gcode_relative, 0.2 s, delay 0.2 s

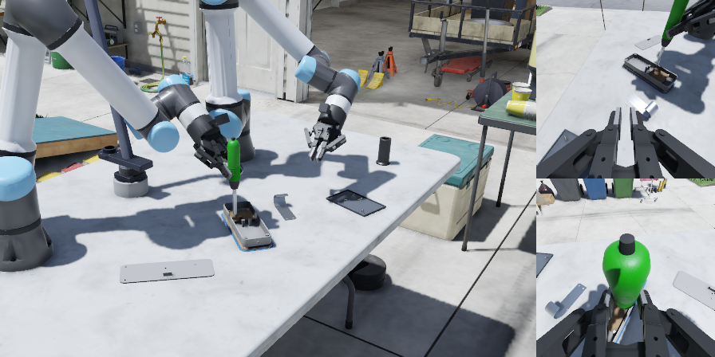R 371 1 167, 79 -11 -61, -14 -99 0, 31. L 473 269 151, 11 -82 -57, -99 -14 1, 12. Camera 1243 -1134 758, -51 76 -40, 83 56 2

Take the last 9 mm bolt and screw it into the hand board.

T1 G91 G1 X0.4 Y0.0 Z-0.7 A0.0 B0.0 C0.0 S21.7
T2 G91 G1 X0.0 Y0.1 Z0.0
